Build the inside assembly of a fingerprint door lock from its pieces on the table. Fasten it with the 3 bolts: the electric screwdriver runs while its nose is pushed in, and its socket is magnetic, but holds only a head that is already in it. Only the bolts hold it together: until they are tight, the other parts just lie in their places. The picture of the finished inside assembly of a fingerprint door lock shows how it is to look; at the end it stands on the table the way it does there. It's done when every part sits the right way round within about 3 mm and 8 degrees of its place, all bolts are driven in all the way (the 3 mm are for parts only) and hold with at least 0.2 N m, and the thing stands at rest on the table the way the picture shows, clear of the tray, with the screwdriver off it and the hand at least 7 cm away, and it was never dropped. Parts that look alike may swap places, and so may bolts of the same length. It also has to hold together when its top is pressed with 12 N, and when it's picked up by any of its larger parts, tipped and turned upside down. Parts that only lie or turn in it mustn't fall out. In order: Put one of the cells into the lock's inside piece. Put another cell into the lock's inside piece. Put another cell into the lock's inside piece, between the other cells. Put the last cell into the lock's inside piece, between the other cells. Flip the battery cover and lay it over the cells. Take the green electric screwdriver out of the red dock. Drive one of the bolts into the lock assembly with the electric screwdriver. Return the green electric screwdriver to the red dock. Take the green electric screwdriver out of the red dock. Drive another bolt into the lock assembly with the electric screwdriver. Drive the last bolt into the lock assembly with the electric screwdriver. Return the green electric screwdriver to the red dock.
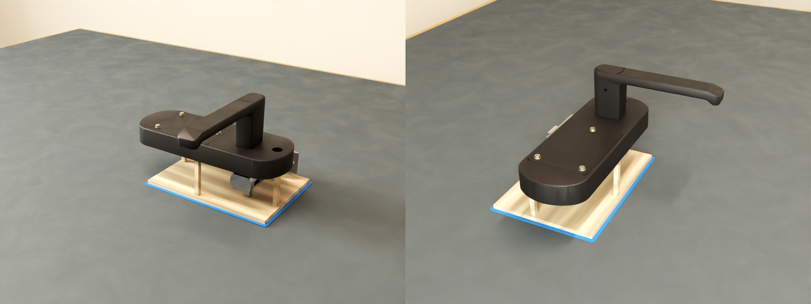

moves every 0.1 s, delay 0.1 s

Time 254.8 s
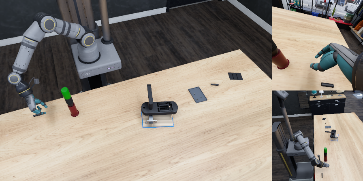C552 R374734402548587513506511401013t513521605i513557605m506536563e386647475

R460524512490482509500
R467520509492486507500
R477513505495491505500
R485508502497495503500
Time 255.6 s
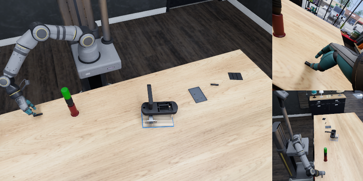C552 R355745406532594509531499405013t513521605i513557605m506536563e375660475

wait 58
R500499500500500501500
R499499499499499503500
R498499499498499507500
R497499498496499513500
R496501498494499517500
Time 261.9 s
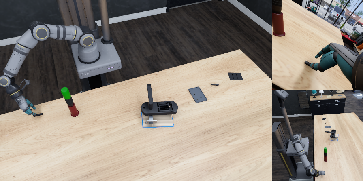C552 R355745406529595509532499405013t513521605i513557605m506536563e375659475

R496506498493499520500
R497512498494498519500
R498517498496499515500
R499519498498499510500
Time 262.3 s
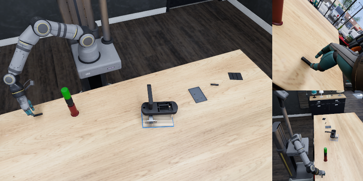C552 R352746406508600502533499406013t513521605i513557605m506536563e377653478

R499518499
R499515500
R500510500
R500506500
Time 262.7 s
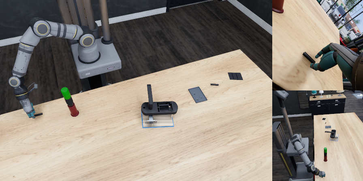C552 R351752405500600500534500406013t513521605i513557605m506536563e376655477

hold
hold
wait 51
Rt500506500i500496500
R501500499
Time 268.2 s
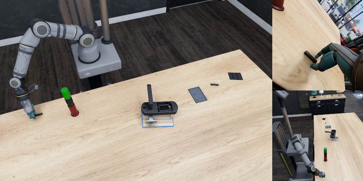C552 R351754405500600500534500406013t513521605i513557605m506536563e376656477

Rt500506500i500496500
Rt500505500i500496500
Rt500505500i500496500
Rt500505500i501495500
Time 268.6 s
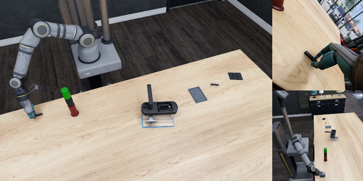C552 R352754405500600500534500406004t513528605i513553605m506536563e376656477

Rt500505500i501495500
Rt500503499i500496499m500500499
R500501500t501506498i501494498m500500498
Rm500500497
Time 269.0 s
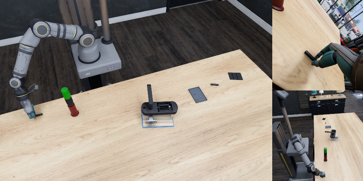C552 R352754405500600500534500406001t513530605i513551606m506536562e376656477

Rt500508498i501492498
Rm500500497
hold
Rm500500497
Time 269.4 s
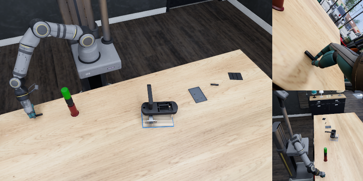C552 R352754405500600500534500406000t513531605i513551606m506537559e376656477

hold
hold
Rm500500499
hold
hold
Rt501507498
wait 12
R500499500
R500496500
R502489498
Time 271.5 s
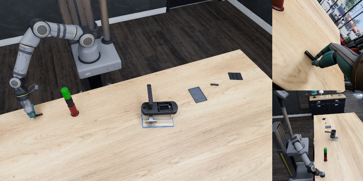C552 R351754405500600500534500406000t513531605i513551606m506537556e376656477

R504479496
R508468492499501501500
R513458487500502502500
R518451481500502503500
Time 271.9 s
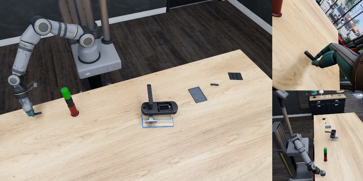C552 R353746404499600499534500406000t513531605i513551606m506537556e378652478

R522448477500503503500
R526448473500504504500
R528449470499505505500
R531452467499505506500
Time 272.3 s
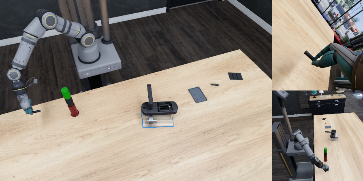C552 R360728396495600500530501405000t513531605i513551606m506537556e388643477

R533456464499505506500
R536461462499506506500
R539466459499507507500
R539474459498507508500
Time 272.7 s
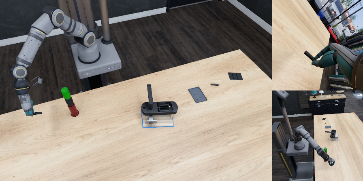C552 R372713383487599499523502403000t513531605i513550606m506537556e400638475

R538482459498507508500
R532491465498506507500
R525497474498505505500
R516500484
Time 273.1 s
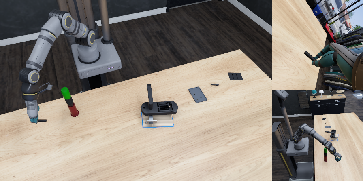C552 R384707370479598499515502401000t513531605i513550606m506537556e410639468

R507500492
hold
hold
hold
hold
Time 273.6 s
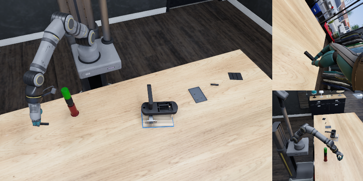C552 R387707367477597498514501401000t513531605i513550606m506537556e413640466

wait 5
B500501500
B500506500
B500513500
B500521500
B500529500
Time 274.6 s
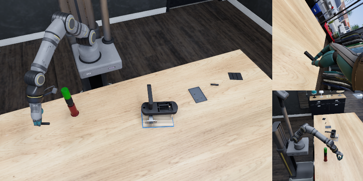C552 R389707368477597498514501401000t513531605i513550606m506537556e415640467

B500537500
B500543500
B500549500
B500555501
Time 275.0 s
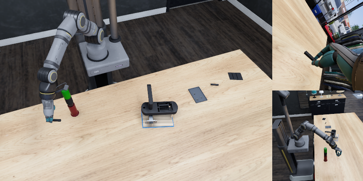C552 R402707373477597498514501401000t513531605i513550606m506537556e429640472

B500560501
B500564500
B500568500
B500572500
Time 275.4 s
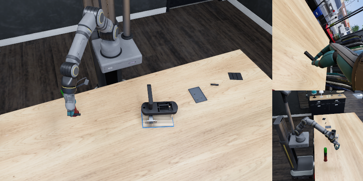C552 R425707381477597498514501401000t513531605i513550606m506537556e452640480

B500574500
B500575500
B501575501
B501575501
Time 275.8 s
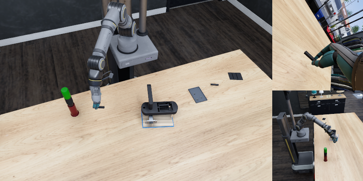C552 R454707392477597498514501401000t513531605i513550606m506537556e480640491

B500575500
B500573500
B500570500
B500566500
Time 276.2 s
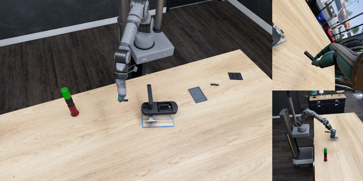C552 R483707403477597498514501401000t513531605i513550606m506537556e509640501

B500562500
B500557501
B500552501
B500546500
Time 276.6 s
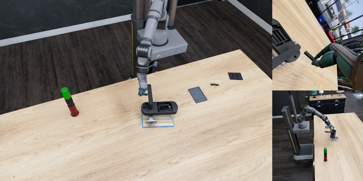C552 R508707412477597498514501401000t513531605i513550606m506537556e534640511

B500539500
B500532500
B500524500
B500517500
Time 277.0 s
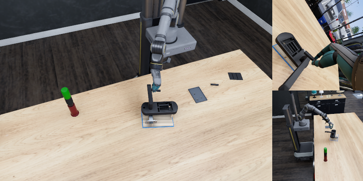C552 R524707418477597498514501401000t513531605i513550606m506537556e550640517

B500509500
hold
hold
hold
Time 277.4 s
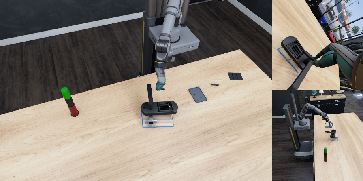C552 R528707419477597498514501401000t513531605i513550606m506537556e554640518

hold
hold
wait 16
R502502498
R504504494500501501500
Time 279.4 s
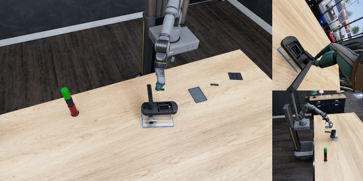C552 R528707419477597498514501401000t513531605i513550606m506537556e554640518

R508511489499502502500i501492498
R511518485499503503500
R515527483499503503500
R515534483499503504500
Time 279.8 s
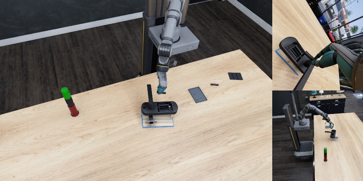C552 R531712416475597498512501401000t513531605i513550606m506537556e556642515

R513537485498503503500
R509536489498502503500
R506531494
R503525497
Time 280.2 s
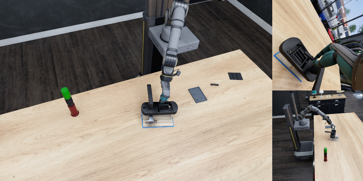C552 R535724411471596497508499400000t513531605i513550606m506537556e560648509

R501518499500501500500
R500511499
R500505499
R500502500
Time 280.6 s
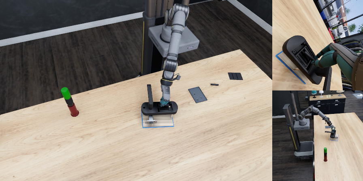C552 R535730410471596497508500400000t513531605i513550606m506537556e561651506

hold
hold
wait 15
Ri501492497
hold
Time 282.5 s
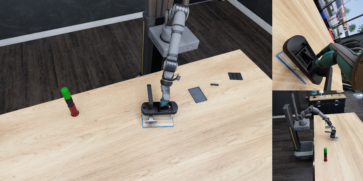C552 R535730410471596497508499400000t513531605i513550606m506537556e561651506

hold
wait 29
R500500500
R500502500
R500504500
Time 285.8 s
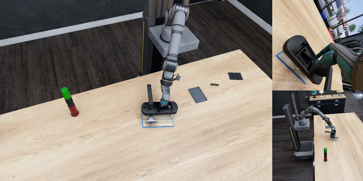C552 R535731410471596497508499400000t513531605i513550606m506537556e561651506

R500508501500499499500
R500510501
R500510501
R501509501500500499500
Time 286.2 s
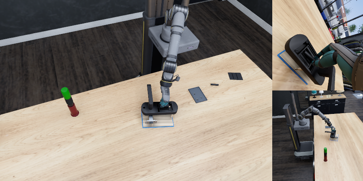C552 R535733411472596497508499400000t513531605i513550606m506537556e560652505

R502506501
R503504501
R504503501
hold
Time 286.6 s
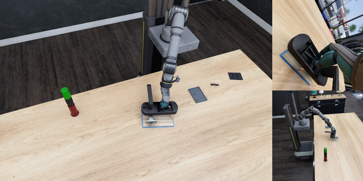C552 R536735411472596497508499400000t513531605i513550606m506537556e560653505

R502502500
Rt502507498
hold
hold
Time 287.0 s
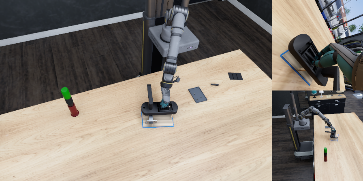C552 R536736411472596497508499400000t512531605i513550606m506537556e561653505

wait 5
Rt503507498i501493498
R502501500t502504499i501496499
Rt500501500i500499500
Rt500499500i500501500
Rt501498500i500501500
Rt501497500i500502500
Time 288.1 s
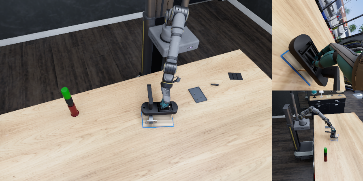C552 R537736411472596497508499400001t511530605i513551606m506537556e561653505

Rt501497500i499503500
R500500500t501495500
Rt502496500
Rm500500502
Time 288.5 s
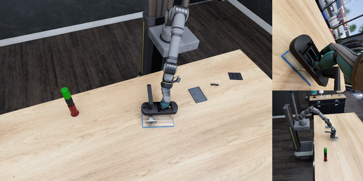C552 R537736411473596497508500400007t512526605i513554606m506537556e561653505

Ri500500499
hold
Rt500498500m500500502
Rm500500501
R500499500
Rt500498500
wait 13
Rt500499501
hold
hold
hold
